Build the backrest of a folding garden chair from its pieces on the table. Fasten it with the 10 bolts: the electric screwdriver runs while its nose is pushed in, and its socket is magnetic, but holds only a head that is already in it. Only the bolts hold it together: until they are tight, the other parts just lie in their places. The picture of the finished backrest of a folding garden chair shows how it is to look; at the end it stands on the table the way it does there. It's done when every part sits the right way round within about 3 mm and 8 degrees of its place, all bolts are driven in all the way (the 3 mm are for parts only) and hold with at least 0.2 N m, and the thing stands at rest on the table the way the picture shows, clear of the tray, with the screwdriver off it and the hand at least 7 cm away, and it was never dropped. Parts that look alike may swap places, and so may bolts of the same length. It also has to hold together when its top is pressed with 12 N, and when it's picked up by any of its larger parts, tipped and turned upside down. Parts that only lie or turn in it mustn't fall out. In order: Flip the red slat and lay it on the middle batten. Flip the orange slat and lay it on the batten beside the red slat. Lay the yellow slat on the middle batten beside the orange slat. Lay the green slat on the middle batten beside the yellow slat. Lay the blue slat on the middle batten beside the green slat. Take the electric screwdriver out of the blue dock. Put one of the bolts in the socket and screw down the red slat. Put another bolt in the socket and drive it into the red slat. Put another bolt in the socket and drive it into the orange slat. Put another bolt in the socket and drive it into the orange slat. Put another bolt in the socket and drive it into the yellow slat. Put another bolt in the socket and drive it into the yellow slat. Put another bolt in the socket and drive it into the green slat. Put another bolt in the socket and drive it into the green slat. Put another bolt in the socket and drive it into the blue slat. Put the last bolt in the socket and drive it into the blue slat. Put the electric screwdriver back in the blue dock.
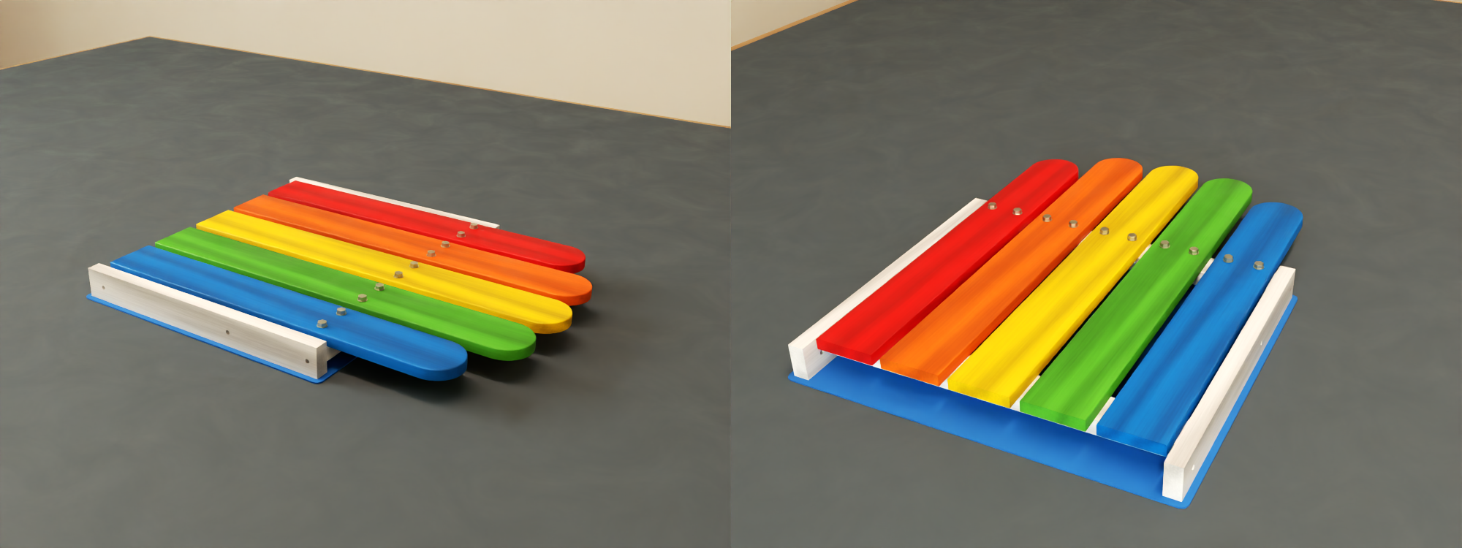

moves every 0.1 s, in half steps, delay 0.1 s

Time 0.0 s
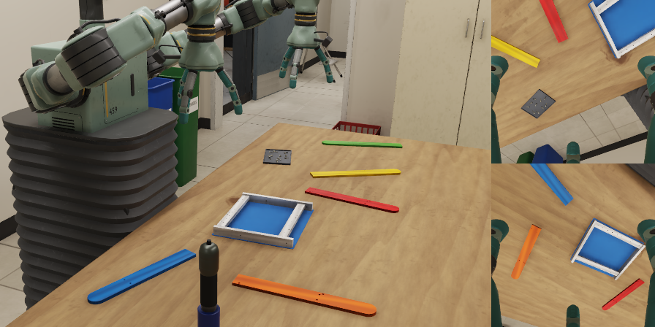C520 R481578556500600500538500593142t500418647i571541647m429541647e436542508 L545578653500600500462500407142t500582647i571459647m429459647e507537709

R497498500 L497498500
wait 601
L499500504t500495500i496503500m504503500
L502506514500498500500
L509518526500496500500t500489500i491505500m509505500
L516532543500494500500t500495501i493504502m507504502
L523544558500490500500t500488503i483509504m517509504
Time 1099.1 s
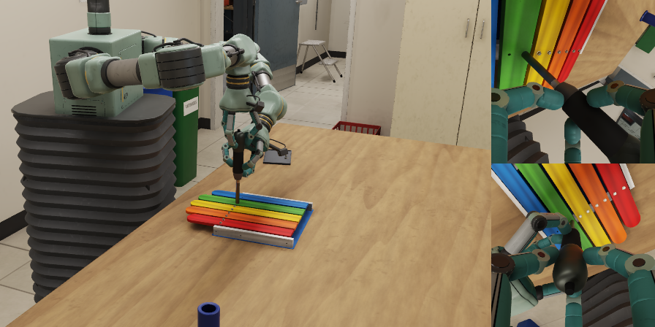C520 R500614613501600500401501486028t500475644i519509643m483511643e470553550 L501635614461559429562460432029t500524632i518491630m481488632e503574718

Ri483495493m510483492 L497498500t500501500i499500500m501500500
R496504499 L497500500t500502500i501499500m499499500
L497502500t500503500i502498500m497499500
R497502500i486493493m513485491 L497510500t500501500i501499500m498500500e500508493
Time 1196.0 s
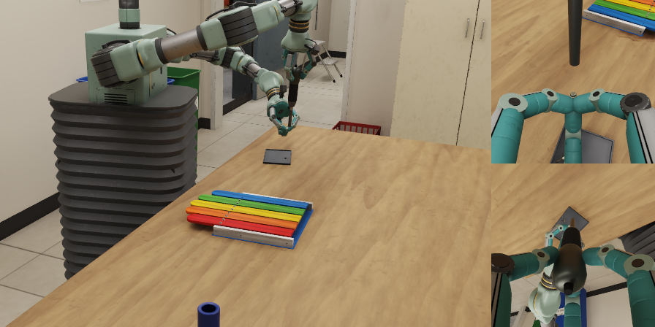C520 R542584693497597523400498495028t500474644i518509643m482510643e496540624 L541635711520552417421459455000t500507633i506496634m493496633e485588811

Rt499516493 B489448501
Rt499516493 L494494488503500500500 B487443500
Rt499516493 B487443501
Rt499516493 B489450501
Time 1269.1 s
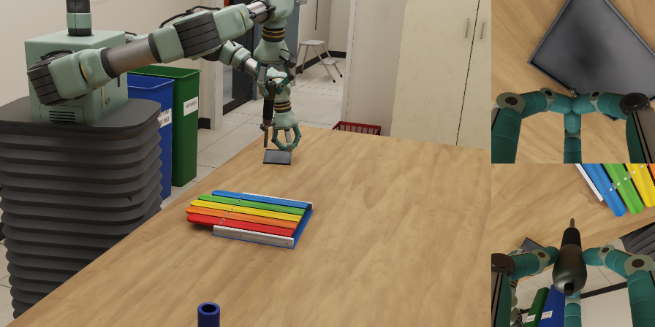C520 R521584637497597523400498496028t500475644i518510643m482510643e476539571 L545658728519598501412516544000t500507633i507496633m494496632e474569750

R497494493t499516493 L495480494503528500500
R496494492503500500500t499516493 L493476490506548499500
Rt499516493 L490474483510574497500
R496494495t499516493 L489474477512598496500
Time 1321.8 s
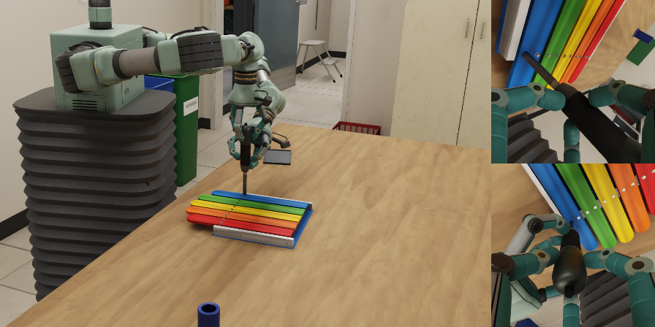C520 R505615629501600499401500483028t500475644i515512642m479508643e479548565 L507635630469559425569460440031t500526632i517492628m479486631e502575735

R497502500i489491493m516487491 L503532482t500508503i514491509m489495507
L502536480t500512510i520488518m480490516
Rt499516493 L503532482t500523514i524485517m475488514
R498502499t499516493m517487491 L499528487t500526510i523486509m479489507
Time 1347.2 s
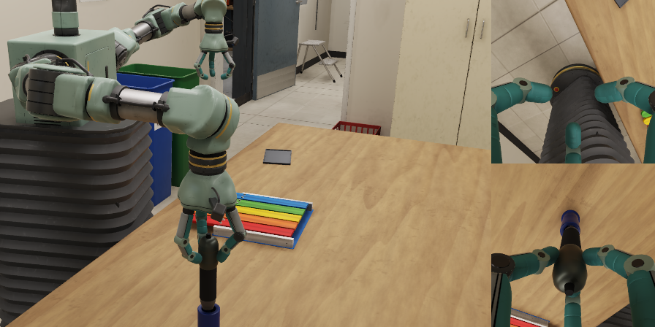C520 R490616463499600501404499527028t500475644i518509643m482510643e424555488 L479593721500600500594500466049t500533634i528484634m472484634e426554765

R497510500t499516493
Rt499516493
R497510498t499516493
Rt499516493i488492494
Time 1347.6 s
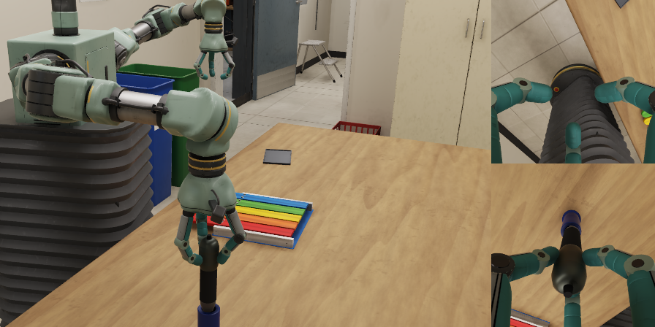C520 R490616463500600500404500527028t500475644i517509643m481510643e424555488 L479593722500600500594500466049t500533634i528484634m472484634e426554764

Rt499516493
Rt499516493
Rt499516493
Rt499516493
Rt499516493
Rt499516493m516489490
Rt499516493
Rt499516493
R495510497t499514494i490493495m514490492
Rt500506498i496497498m506496497
Rt500499500i501500500m500500501
Rt500498500i502501500m499501500
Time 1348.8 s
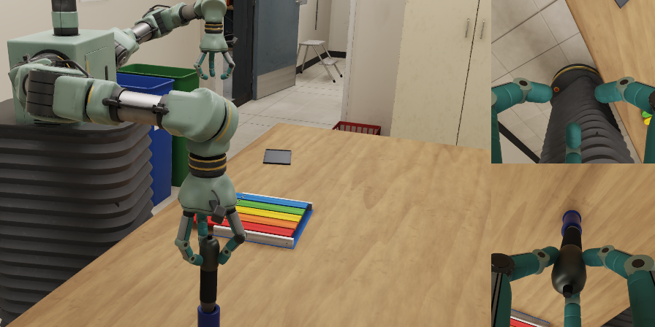C520 R490617463500600500404500527029t500475644i518510642m481510643e424555488 L479593722500600500594500466049t500533634i528484634m472484634e426554764

Rt500497500i503501500m498501500
Rt500496500i503502501m497501500
Rt500488501i512507502m487507501
Rt500487502i513508503m486509502
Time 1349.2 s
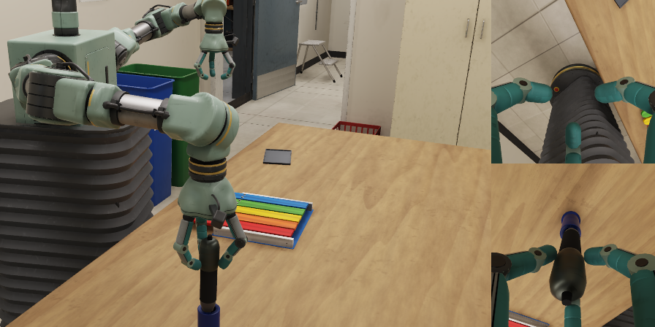C520 R490618463499600501404499527037t500470644i521511643m478512644e424556488 L479593721500600500594500466049t500533634i528484634m472484634e426554764

R496496502t500491502i512508503
Ri508505502m494504502
Rt500498500i505503501m497502501
R499494502t500492500i509505500m492505501
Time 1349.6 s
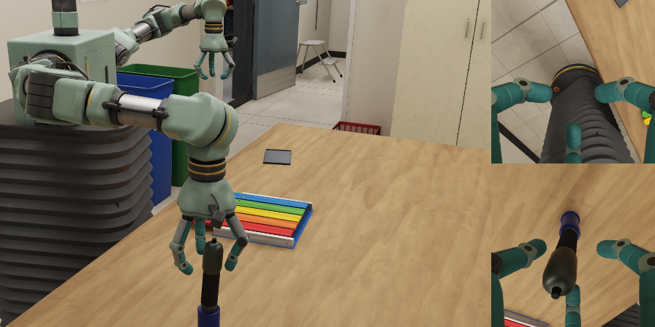C520 R490618463499600500404499527065t500459647i534520646m465520646e424556488 L479593722500600500594500466049t500533634i528484634m472484634e426554764

R499488502t500498500i503502500m498502500
R498466503t500491500i508505500m492505500
R496442502t500498500i502502500m498501500
R497420500t500490500i509505500m491505500
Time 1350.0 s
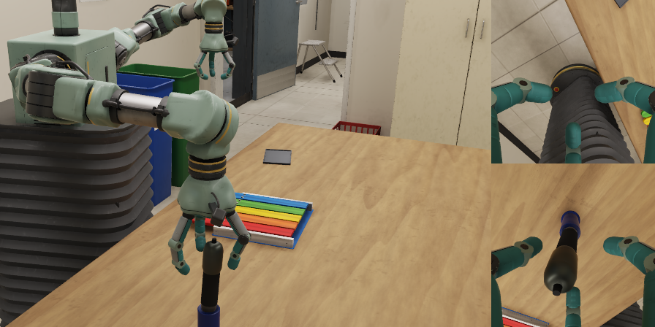C520 R490615463499600501404499527079t500452647i541524646m459524646e424553488 L479593722500600500594500466049t500533634i528484634m472484634e426554764

R496410499t500491500i508505500m492505500
R497416500
R497432500i504502500m496502500
R497458500
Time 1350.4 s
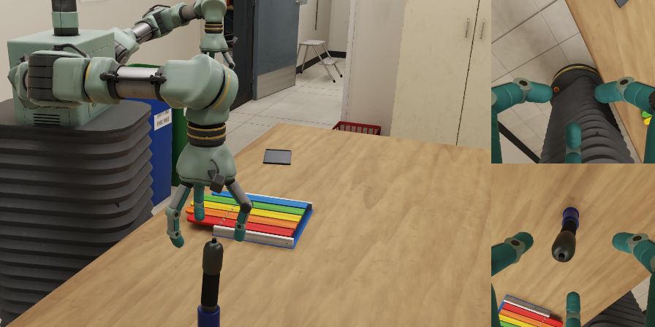C520 R490601463499600501404499527098t500443647i549529647m451529647e425546490 L479593722500600500594500466049t500533634i528484634m472484634e426554764

R497478500
hold
hold
hold
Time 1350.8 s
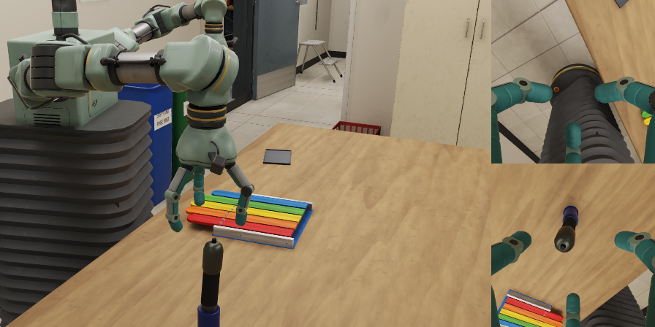C520 R490597463499600501404499527099t500442646i550529647m450529647e426545491 L479593722500600500594500466049t500533634i528484634m472484634e426554764

hold
hold
hold
hold
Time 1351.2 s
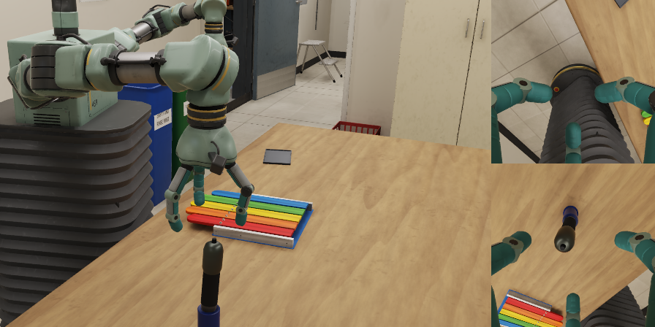C520 R490597463499600501404499527099t500442646i550529647m450529647e426545491 L479593722500600500594500466049t500533634i528484634m472484634e426554764

hold
hold
hold
hold
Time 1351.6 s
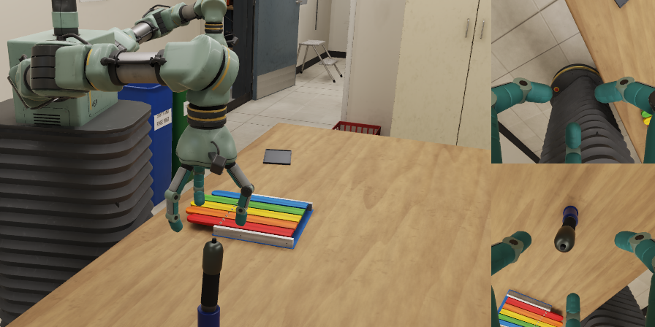C520 R490597463499600501404499527099t500442646i550529647m450529647e426545491 L479593722500600500594500466049t500533634i528484634m472484634e426554764

done
